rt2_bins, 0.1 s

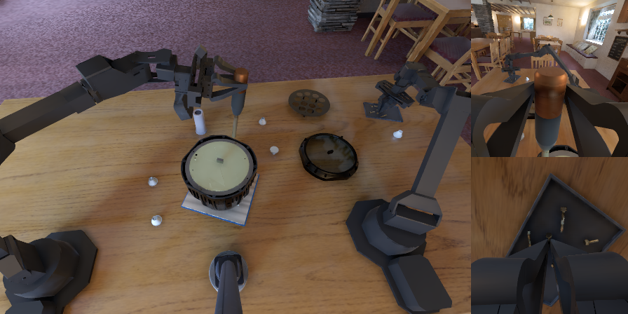R 553 -711 15, 0 0 -100, 95 30 0, 2. L 302 -62 382, -11 -98 -17, -99 10 2, 31. Head -6 54. Camera -87 -8 659, 58 -6 -81, -11 -99 0

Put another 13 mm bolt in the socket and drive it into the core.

0 128 128 128 128 128 128 255 141 117 131 125 127 138 156 128 128
